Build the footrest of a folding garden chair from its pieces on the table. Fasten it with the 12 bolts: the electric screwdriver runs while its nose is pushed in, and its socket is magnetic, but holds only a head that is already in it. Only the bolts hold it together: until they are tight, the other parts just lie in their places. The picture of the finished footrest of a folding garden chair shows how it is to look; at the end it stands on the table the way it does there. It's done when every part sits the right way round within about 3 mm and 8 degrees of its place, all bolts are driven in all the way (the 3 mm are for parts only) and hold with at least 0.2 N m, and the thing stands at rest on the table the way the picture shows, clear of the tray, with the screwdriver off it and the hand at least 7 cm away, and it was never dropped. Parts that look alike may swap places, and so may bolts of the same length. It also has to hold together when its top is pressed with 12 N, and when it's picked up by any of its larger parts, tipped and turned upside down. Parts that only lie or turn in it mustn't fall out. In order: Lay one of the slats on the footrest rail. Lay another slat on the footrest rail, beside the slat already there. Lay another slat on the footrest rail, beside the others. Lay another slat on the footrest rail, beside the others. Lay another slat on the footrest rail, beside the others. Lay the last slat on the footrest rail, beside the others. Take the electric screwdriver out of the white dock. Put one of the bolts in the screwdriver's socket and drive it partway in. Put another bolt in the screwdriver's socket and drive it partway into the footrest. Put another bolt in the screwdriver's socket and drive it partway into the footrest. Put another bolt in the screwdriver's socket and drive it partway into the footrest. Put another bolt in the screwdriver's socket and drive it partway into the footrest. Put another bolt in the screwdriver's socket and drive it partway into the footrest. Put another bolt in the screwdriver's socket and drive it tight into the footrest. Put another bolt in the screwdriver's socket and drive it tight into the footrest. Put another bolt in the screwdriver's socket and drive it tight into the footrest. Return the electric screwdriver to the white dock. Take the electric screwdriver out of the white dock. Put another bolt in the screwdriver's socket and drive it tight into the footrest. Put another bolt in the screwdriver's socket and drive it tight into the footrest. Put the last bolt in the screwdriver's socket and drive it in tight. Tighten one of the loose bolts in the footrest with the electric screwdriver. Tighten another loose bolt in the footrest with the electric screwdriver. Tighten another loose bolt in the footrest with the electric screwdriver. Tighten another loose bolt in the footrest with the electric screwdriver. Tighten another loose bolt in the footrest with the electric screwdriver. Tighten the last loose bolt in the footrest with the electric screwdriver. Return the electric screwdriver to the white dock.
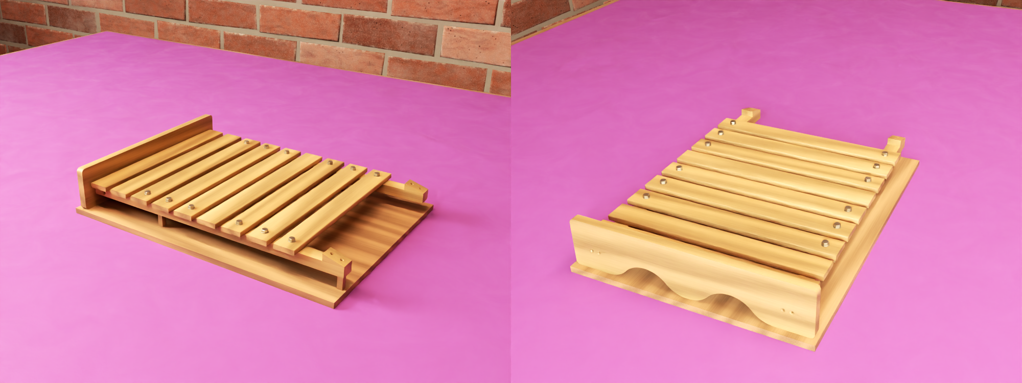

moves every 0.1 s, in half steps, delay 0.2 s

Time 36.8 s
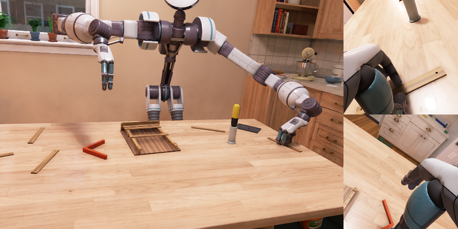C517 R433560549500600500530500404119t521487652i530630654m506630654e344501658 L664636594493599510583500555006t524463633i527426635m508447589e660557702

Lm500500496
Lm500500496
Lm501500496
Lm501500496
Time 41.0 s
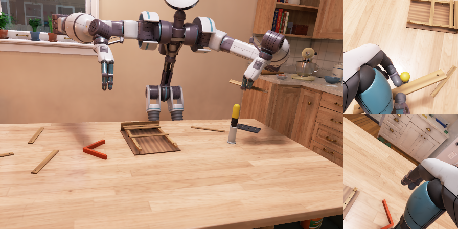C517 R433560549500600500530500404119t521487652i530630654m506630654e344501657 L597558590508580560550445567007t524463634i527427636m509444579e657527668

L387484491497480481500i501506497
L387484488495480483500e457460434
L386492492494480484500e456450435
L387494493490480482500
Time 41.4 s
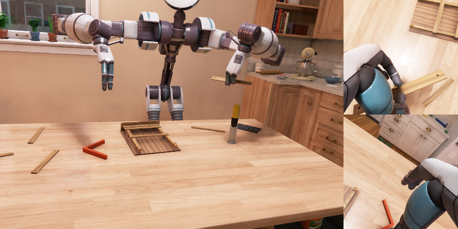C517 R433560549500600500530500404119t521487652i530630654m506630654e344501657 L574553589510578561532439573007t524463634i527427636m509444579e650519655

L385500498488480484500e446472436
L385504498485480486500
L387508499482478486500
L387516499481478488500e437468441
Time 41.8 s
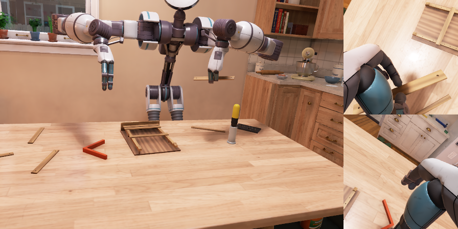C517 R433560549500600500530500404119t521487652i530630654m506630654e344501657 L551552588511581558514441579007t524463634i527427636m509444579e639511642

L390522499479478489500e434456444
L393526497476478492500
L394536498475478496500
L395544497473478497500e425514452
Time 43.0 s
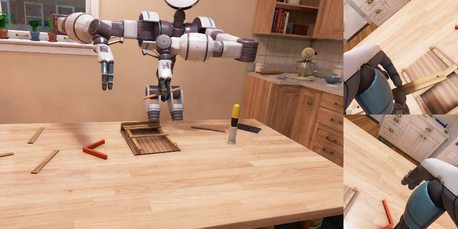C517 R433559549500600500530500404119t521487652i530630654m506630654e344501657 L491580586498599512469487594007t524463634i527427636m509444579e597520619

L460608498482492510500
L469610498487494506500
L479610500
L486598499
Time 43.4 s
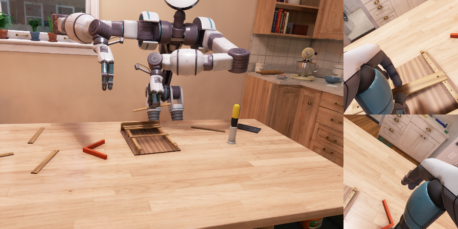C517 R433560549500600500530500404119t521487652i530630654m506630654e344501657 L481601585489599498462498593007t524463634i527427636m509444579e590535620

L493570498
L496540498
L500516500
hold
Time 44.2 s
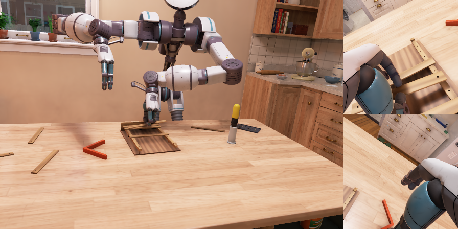C517 R433560549500600500530500404119t521487652i530630654m506630654e344501658 L478619585489599496462500592007t524463634i527427636m509444579e587546622

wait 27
Lt502494498
hold
hold
hold
Lt500494498
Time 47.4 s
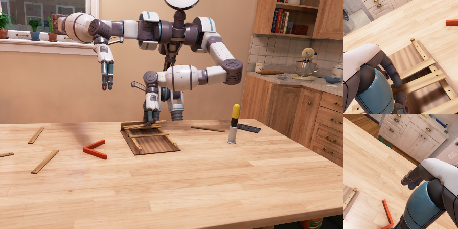C517 R433560549500600500530500404119t521487652i530630654m506630654e344501657 L478619585489599496462500592007t525463634i527427636m509444579e587546622

hold
hold
hold
hold
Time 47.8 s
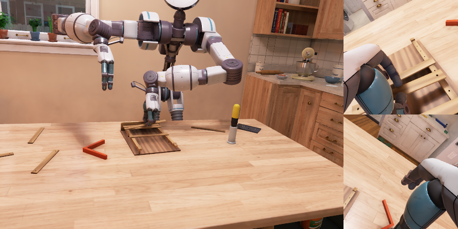C517 R433560549500600500530500404119t521487652i530630654m506630654e344501657 L478619585489599496462500592007t525463634i527427636m509444579e587546622

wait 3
L499506499499498501500
L497514497497498508500
L498524494494496514500
L498530491492496518500e517526517
L499532493492496515500
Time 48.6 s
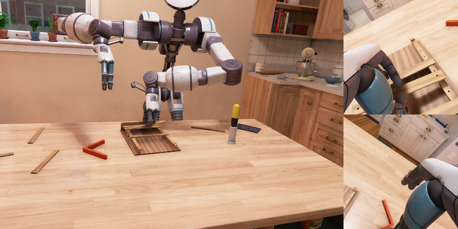C517 R433560549500600500530500405119t521487652i530630654m506630654e344501657 L477621585485599494461499592007t525463634i527427636m509444579e588548624

L497526497
L497518500498498504500
L497514500
L500512500
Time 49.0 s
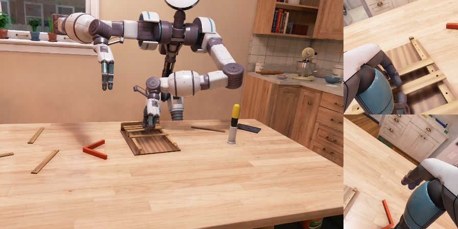C517 R433560549500600500530500405119t521487652i530630654m506630654e344501658 L476626583478597490459500591007t525463634i527427636m509444579e589552626

hold
Lt500497499i500503499
Lt500499500i500501500
Lt500501500i500499500
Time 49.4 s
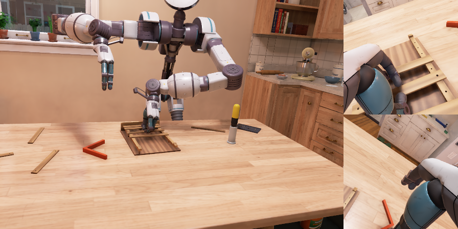C517 R433560549500600500530500404119t521487652i530630654m506630654e344501658 L476628583477597490458500591007t525463634i527427636m509444579e589554627

hold
Lt500502500i500498500
Lt500503500i500495500m500501503
Lt500505500i499492500m500501508
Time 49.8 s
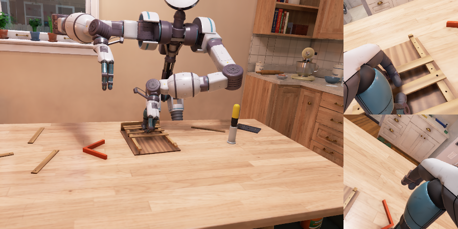C517 R433560549500600500530500404119t521487652i530630654m506630654e344501658 L476628583477597490458500591008t525464634i527427636m509444579e590554627

Lt499506500i498490500m499501511
Lt499504499i498493499m499501509
Lt499501499m499500506
Lt500498499m500500503
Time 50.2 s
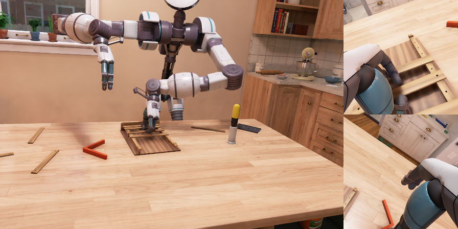C517 R433560549500600500530500405119t521487652i530630654m506630654e344501657 L476628583477597490458500591017t524469634i526417636m509446588e590554627

Lm500499502
hold
Lm500500501
hold
hold
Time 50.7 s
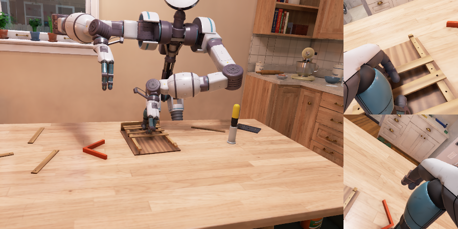C517 R433560549500600500530500404119t521487652i530630654m506630654e344501657 L476628583477597490458500591017t524468633i525415635m508446593e590554627

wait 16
L500492500
L499480499e500486494
L499458499
L497438500e504468486
L499442501
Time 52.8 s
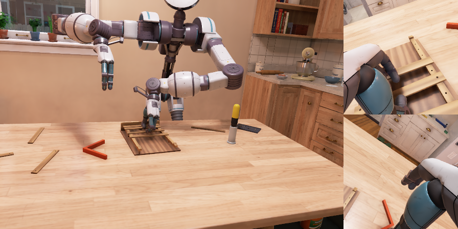C517 R433559549500600500530500404119t521487652i530630654m506630654e344501658 L476624583477597490458500591017t524468633i525415635m508446593e590551626

L499456501
L501478501
hold
hold
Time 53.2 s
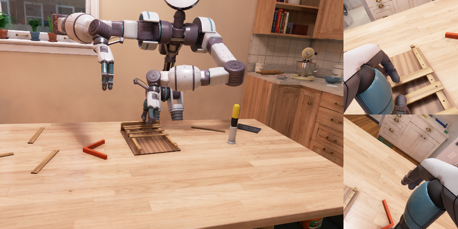C517 R433560549500600500530500404119t521487652i530630654m506630654e344501658 L476614583477597490458500591017t524468633i525415635m508446593e591547624

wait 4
Li500500501
Lt500497498i500504505
Lt501490492i499510514
Lt503482481i500521517
Lt505481472i500517513
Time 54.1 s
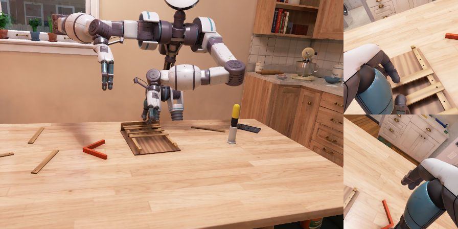C517 R433560549500600500530500404119t521487652i530630654m506630654e344501658 L476614583477597490458500591012t524465631i525418642m508446593e591547624

Lt504487476i502517504
Lt502495487
Lt501499494
Lt500500497
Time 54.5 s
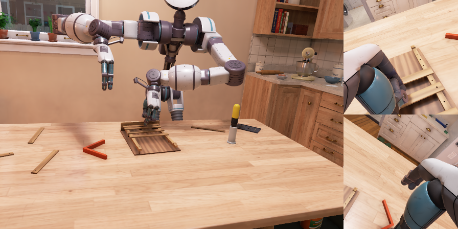C517 R433560549500600500530500404119t521487652i530630654m506630654e344501658 L476614583477597490458500591000t529446603i526438654m508446593e591547624

hold
hold
hold
L497500497
L491502490503500495500
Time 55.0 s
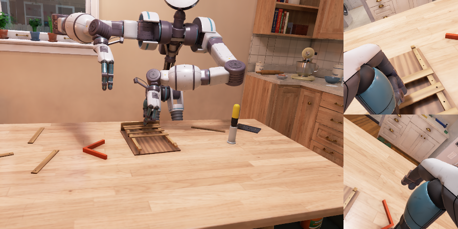C517 R433560549500600500530500404119t521487652i530630654m506630654e344501657 L476614583477597490458500591000t529446600i526440654m508446593e591547624

L480504480506500486500e456484480
L465504464510500478500e425488476
L456506454513500472500e407512483
L456514456513500472500e407536497
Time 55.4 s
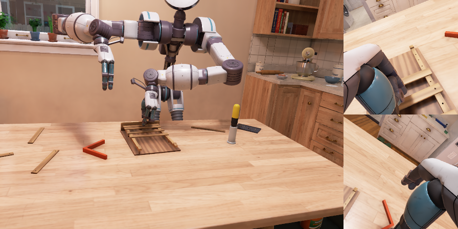C517 R433559549500600500530500404119t521487652i530630654m506630654e344501657 L473615580485599493458500591000t529446600i526440654m508446593e583545621

L465522467510500478500e422542505
L481526482e452538513
L495530494e482538516
L503524500e498534518
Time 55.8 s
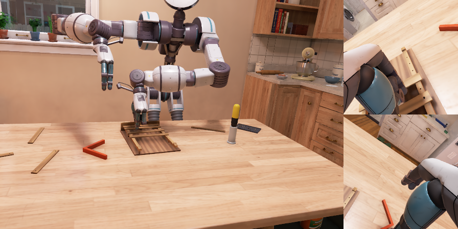C517 R432560549500600500530500404119t521487652i530630654m506630654e344501657 L466619573500600501458499591000t529446600i526440654m508446593e567553622

L501518504e499534517
L498512504e498530515
L497512505e496530517
L497508505e495528515
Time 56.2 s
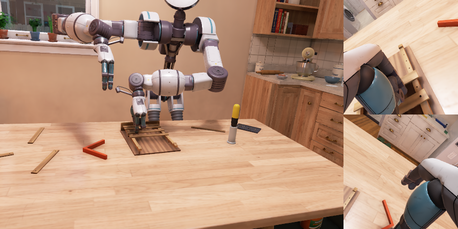C517 R433560549500600500530500405119t521487652i530630654m506630654e344501657 L466623573500600501458499591000t529446600i526440654m508446593e567559626

L498504507
L500500503e498514507
L502488496
L502476496
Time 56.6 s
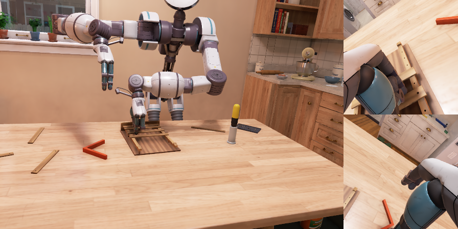C517 R433560549500600500530500405119t521487652i530630654m506630654e344501658 L466624574500600500458500591000t529446600i526440654m508446593e566563628

L506466500
L516464509
L532470517
L545478527e547492501
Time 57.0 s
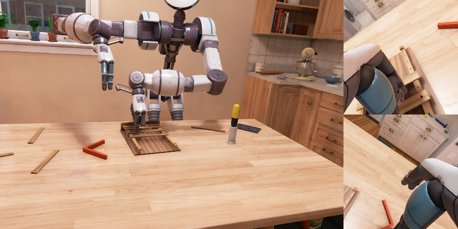C517 R433560549500600500530500404119t521487652i530630654m506630654e344501658 L467618575500600500458500591000t529446600i526440654m508446593e568562627

L549488531501500499500e554480498
L542494527
L529498517
L514500509
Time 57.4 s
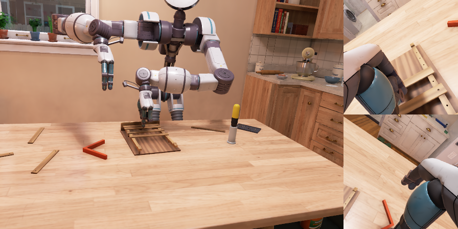C517 R433559549500600500530500405119t521487652i530630654m506630654e344501658 L476615580500600500458500591000t529446600i526440654m508446593e578560627

hold
hold
hold
hold
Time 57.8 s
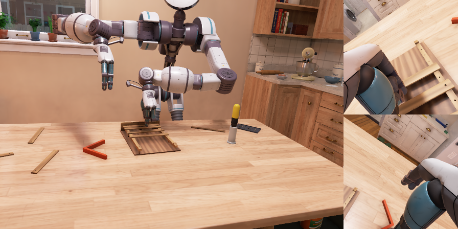C517 R433560549500600500530500404119t521487652i530630654m506630654e344501658 L478615581500600500458500591000t529446600i526440654m508446593e580560628

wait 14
L505500506
L512502516e515498502
L521504532
L531504547
